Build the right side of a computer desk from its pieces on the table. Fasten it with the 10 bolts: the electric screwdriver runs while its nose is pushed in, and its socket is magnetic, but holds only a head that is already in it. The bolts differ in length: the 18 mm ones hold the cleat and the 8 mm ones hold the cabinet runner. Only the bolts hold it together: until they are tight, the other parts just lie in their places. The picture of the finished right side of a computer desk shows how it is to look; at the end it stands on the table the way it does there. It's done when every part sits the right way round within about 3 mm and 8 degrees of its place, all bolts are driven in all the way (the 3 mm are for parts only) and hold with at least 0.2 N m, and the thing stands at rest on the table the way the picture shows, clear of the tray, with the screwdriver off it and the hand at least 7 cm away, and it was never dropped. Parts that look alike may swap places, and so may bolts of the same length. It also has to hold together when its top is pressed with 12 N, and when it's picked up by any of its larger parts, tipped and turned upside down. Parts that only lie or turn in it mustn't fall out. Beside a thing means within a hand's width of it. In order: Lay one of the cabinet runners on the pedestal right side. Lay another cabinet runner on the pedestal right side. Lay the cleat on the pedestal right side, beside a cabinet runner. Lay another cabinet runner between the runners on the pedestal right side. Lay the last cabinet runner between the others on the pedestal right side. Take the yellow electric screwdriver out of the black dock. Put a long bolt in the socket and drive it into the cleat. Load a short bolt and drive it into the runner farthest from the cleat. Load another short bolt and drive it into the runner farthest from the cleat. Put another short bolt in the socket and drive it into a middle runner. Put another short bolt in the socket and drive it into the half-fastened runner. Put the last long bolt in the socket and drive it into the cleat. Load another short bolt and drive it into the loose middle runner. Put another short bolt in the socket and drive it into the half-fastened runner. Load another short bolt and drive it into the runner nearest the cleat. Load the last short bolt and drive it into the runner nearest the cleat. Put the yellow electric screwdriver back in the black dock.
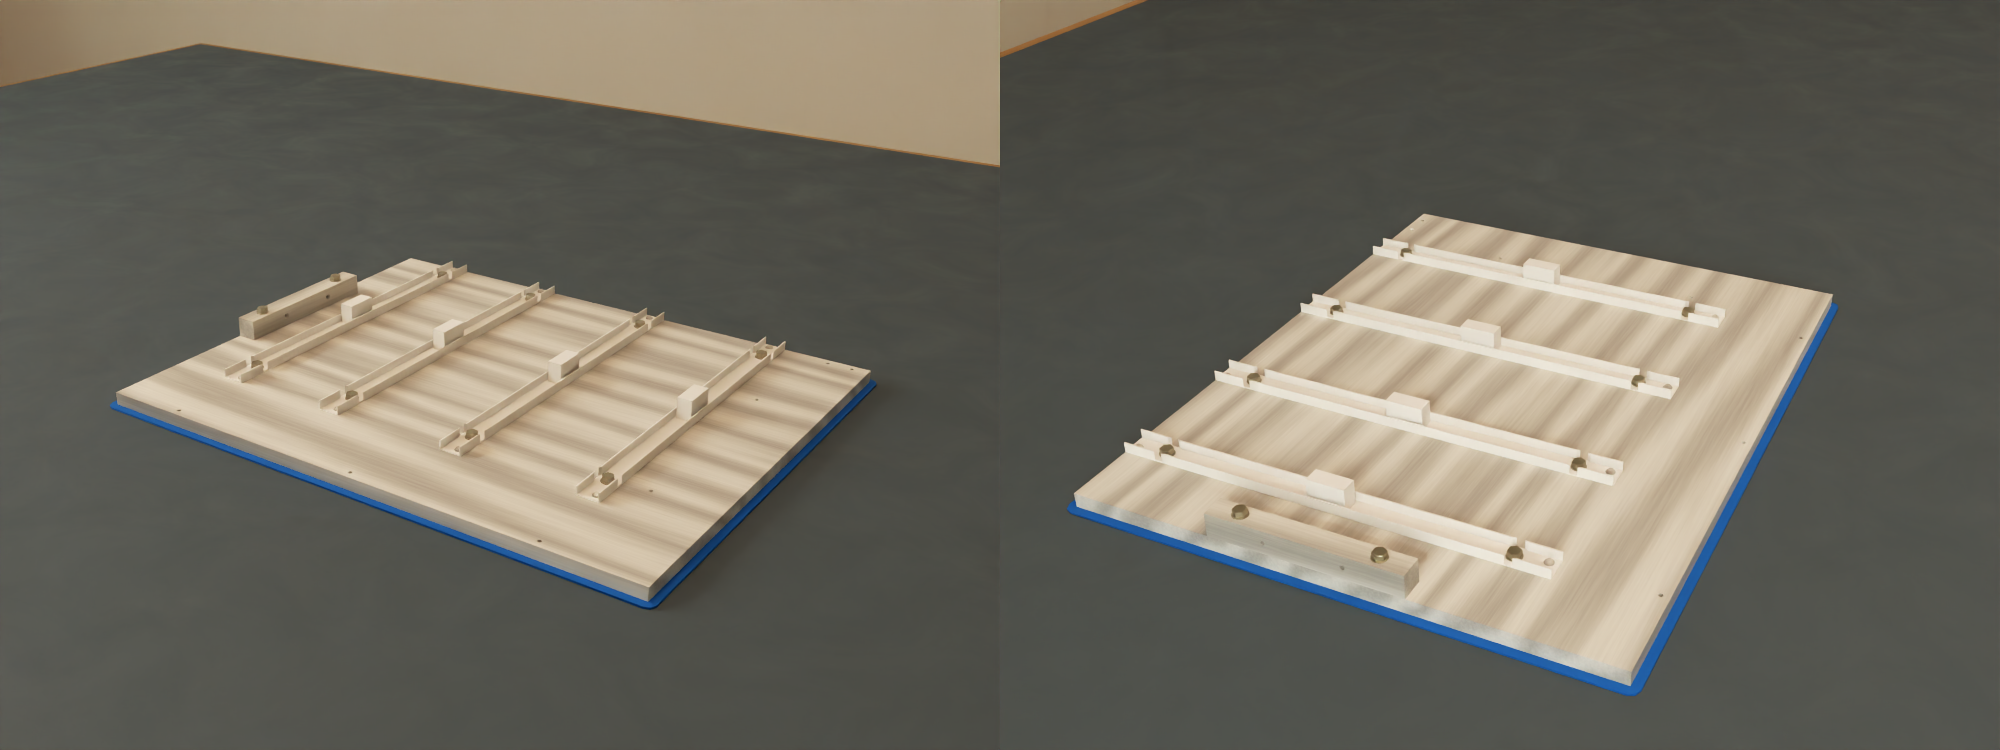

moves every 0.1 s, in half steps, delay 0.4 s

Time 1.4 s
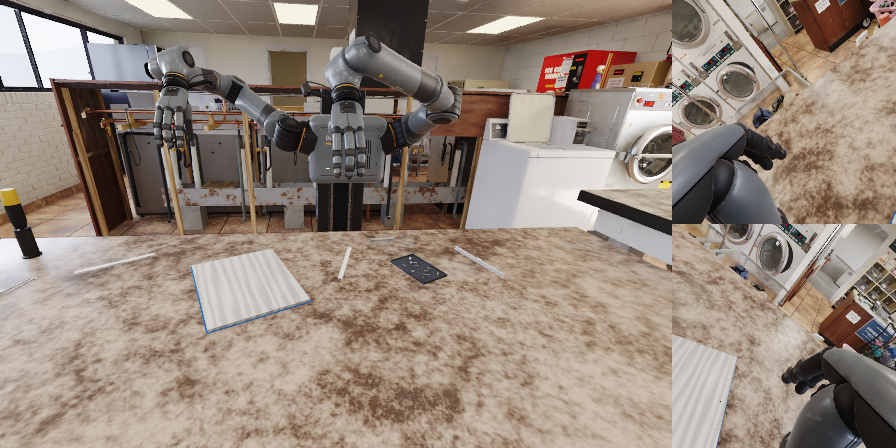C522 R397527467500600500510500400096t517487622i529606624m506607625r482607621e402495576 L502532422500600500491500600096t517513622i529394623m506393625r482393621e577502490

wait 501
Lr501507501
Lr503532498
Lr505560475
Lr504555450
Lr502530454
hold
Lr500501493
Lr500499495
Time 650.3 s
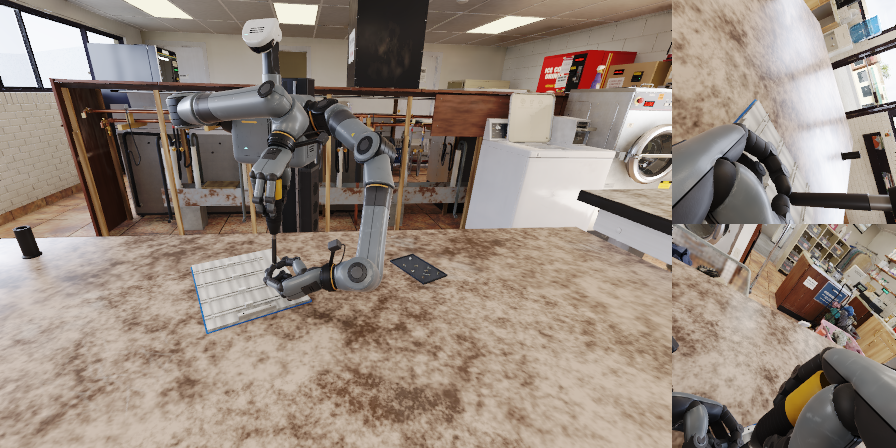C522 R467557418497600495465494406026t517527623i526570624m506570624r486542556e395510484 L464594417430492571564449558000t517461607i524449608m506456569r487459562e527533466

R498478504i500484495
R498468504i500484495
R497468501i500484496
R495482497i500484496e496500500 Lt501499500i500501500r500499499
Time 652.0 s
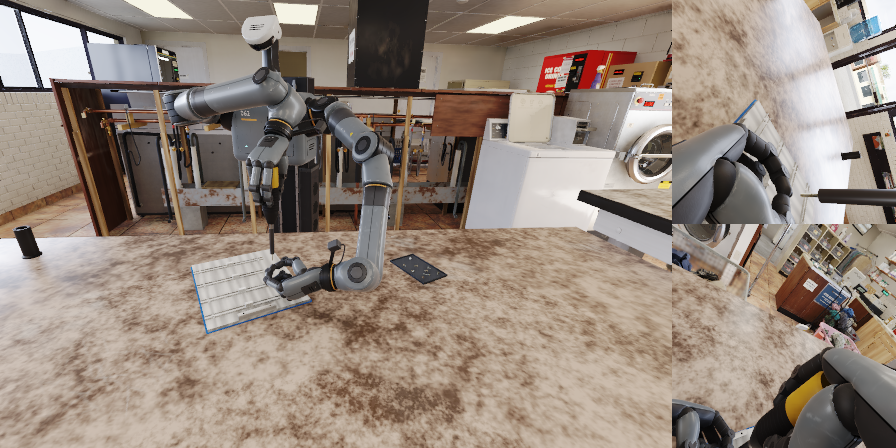C522 R465550418497600495465494406026t517527623i526570624m506570624r486542556e394508484 L464594417430492571564449558000t517460607i524450608m506456569r487458561e526532466

Ri500484495
Ri500484495
Ri500484496
Ri500484496
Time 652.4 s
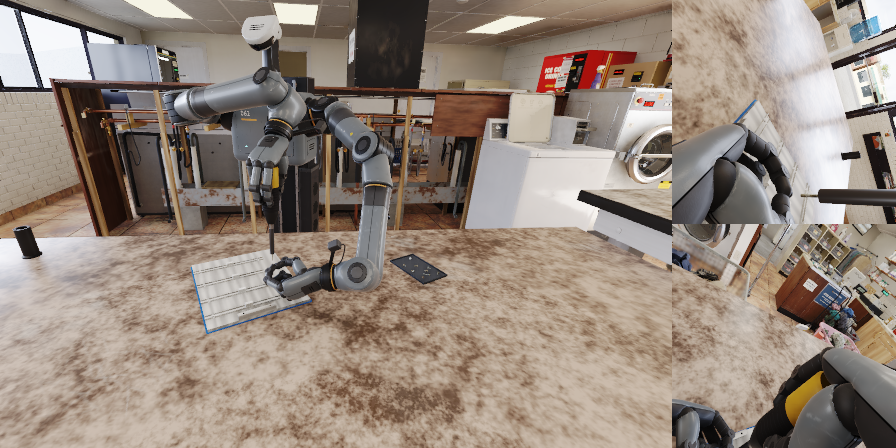C522 R465550418497600495465494406026t517527623i526570624m506570624r486542556e394508484 L464594417430492571564449558000t517460607i524450608m506456569r487458561e526532466

Ri500484495
Ri500483495
Ri500484495
Ri500484495
Ri500484495
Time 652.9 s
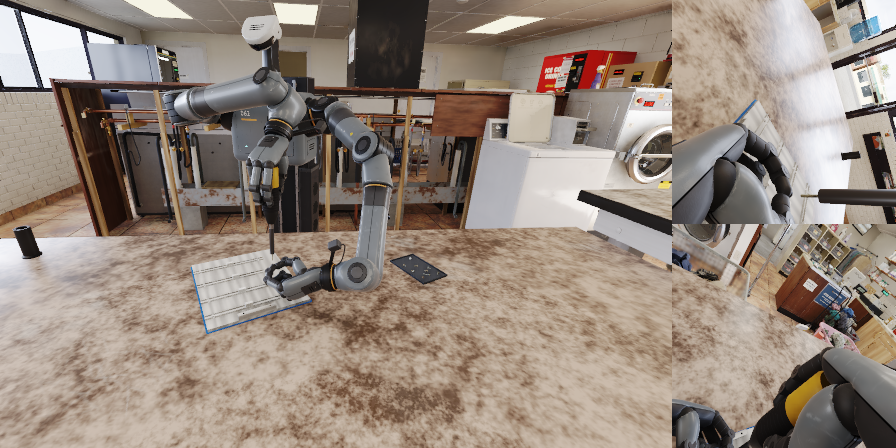C522 R465550418497600495465494406026t517527623i526570624m506570624r486542556e394508484 L464594417430492571564449558000t517460607i524450608m506456569r487458561e526532466

Ri500484495
Ri500484496
Ri500484496
Ri500484495
Ri500483495
Ri500484495
Ri500484495
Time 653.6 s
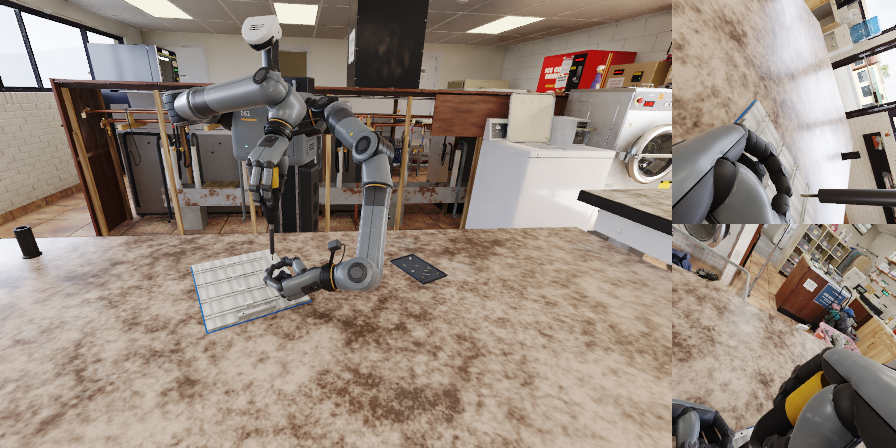C522 R465550418497600495465494406026t517527623i526570624m506570624r486542556e394508484 L464594417430492571564449558000t517460607i524450608m506456569r487458561e526532466

Ri500484495
Ri500484495
Ri500484496
Ri500484496
Ri500484496
Ri500484495
Ri500484495
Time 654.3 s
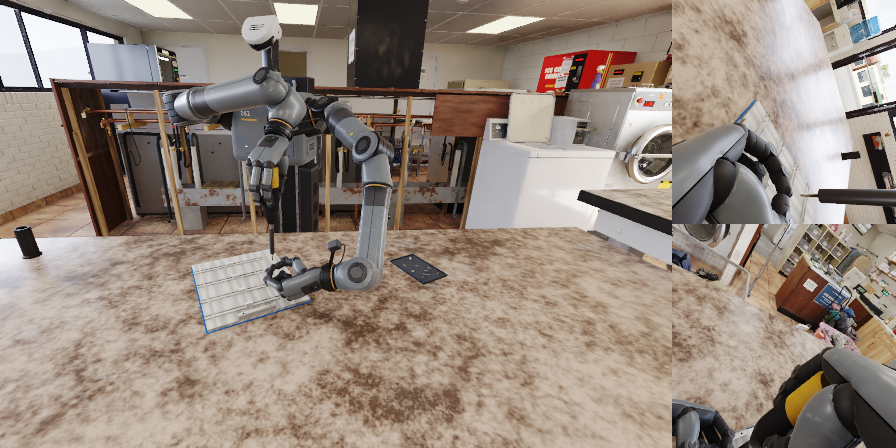C522 R465550418497600495465494406026t517527623i526570624m506570624r486542556e394508484 L464594417430492571564449558000t517460607i524450608m506456569r487458561e526532466

Ri500484495
Ri500484495
Ri500484495
Ri500484496
